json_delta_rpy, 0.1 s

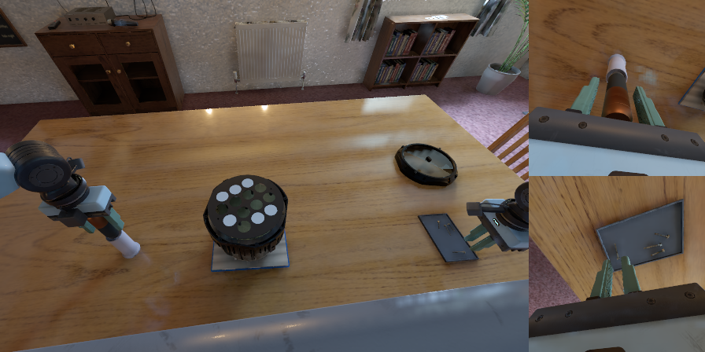R 334 -587 68, 0 0 -100, 99 -12 0, 16. L 454 337 144, 0 0 -100, -1 -100 0, 55. Base. Camera 147 -9 628, 65 -8 -75, -12 -99 0

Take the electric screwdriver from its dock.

{"left": {"position": {"x": 0.4, "y": -0.1, "z": -2.1}}}
